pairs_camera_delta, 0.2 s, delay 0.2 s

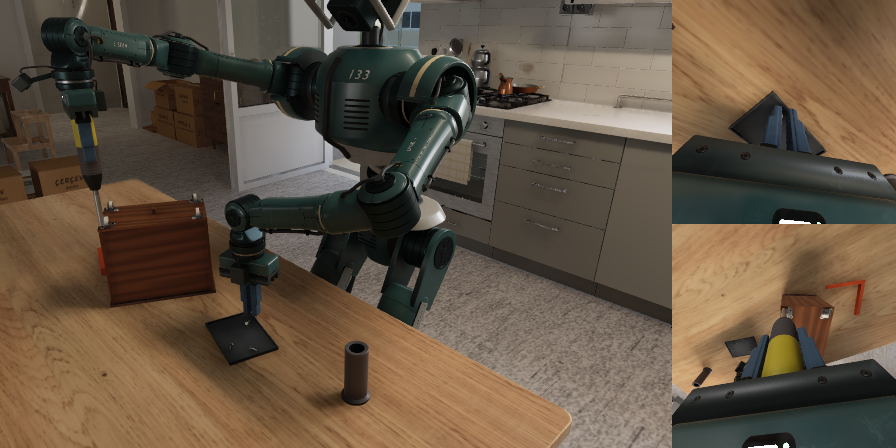R -475 -137 958, -1 92 38, -53 -33 78, 37. L -172 172 1024, 0 93 37, 93 14 -35, 8. Base. Camera 577, 1 -93 -38

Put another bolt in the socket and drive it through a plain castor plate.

R: position x=-1 y=+4 z=+1 rotation rx=-0.2 ry=+0.3 rz=+0.6 grip=-36 | L: position x=+0 y=+0 z=+0 grip=+1 | base forward=+0 left=+0 turn_left=+0.0
